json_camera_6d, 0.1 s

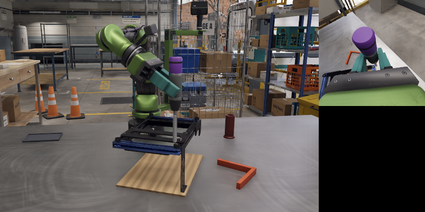R 40 -42 764, 77 62 -14, -34 22 -92, 35. Camera 431, 0 -97 -22
{"arm": {"position": [0.040, -0.042, 0.764], "rotation": [0.537, -0.755, -0.376, -0.339, 0.215, -0.916], "gripper": 0.035}}

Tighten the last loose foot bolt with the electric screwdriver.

{"arm": {"position": [0.041, -0.043, 0.765], "rotation": [0.535, -0.757, -0.374, -0.338, 0.214, -0.917], "gripper": 0.000}}
